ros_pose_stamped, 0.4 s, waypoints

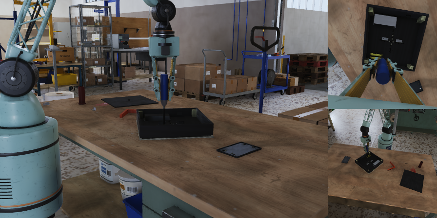R 261 -518 178, 0 -1 -100, 28 -96 1, 31. Base. Camera -1076 -732 419, 96 15 -22, 16 -99 0
pose: {position: {x: 0.2608, y: -0.5176, z: 0.1775}, orientation: {x: 0.990, y: 0.142, z: 0.002, w: 0.005}}
gripper: {position: 0.0309}
base: {forward: 0.0000, left: 0.0000, turn_left: 0.000}

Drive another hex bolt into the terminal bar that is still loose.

pose: {position: {x: 0.2617, y: -0.5175, z: 0.1765}, orientation: {x: 0.990, y: 0.141, z: 0.001, w: 0.005}}
gripper: {position: 0.0001}
base: {forward: -0.0001, left: 0.0000, turn_left: 0.000}
